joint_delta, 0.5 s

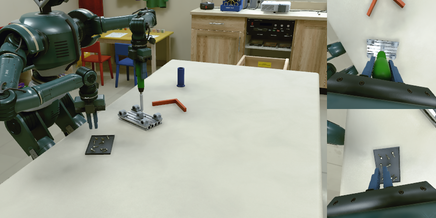R joints 53 56 -66 129 -107 91 -51, 332 -188 80, -2 10 -99, 88 48 3, 10. L joints 97 30 -89 106 97 -93 -43, 415 81 214, 0 0 -100, 87 -50 0, 36. Torso joints 355. Base. Camera 1052 -1245 682, -34 85 -39, 93 37 -1

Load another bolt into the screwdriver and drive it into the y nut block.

R471484453464407497507501 L500502502501501501500490
